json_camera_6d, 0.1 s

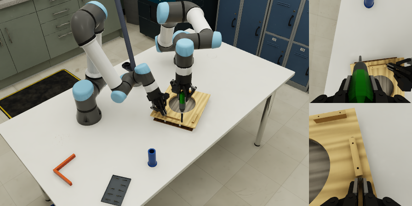R 50 48 1678, 42 83 35, -59 55 -59, 6. L 138 -31 1441, 3 76 65, -85 -32 41, 30. Camera 1202, -3 -76 -65
{"right": {"position": [0.050, 0.048, 1.678], "rotation": [0.689, -0.044, -0.723, -0.587, 0.551, -0.593], "gripper": 0.006}, "left": {"position": [0.138, -0.031, 1.441], "rotation": [-0.522, 0.565, -0.638, -0.852, -0.320, 0.413], "gripper": 0.030}}

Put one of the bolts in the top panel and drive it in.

{"right": {"position": [0.050, 0.049, 1.678], "rotation": [0.689, -0.045, -0.723, -0.585, 0.554, -0.592], "gripper": 0.000}, "left": {"position": [0.138, -0.032, 1.440], "rotation": [-0.522, 0.565, -0.639, -0.852, -0.320, 0.413], "gripper": 0.018}}
